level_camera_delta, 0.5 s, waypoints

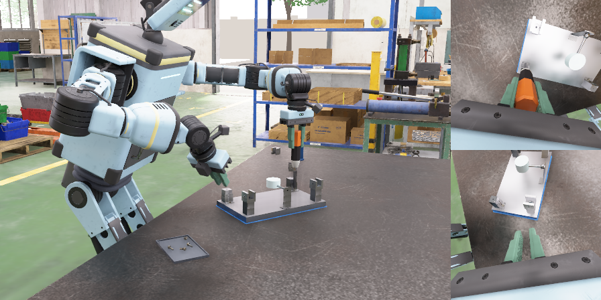R -10 411 1392, 36 79 50, 81 1 -59, 15. L 243 370 1695, 0 100 -1, -86 0 -51, 30. Base. Camera 558, 0 22 97, 100 0 0

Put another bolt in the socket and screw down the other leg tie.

R500500500500500500500 L499506501500500500470 B501500500
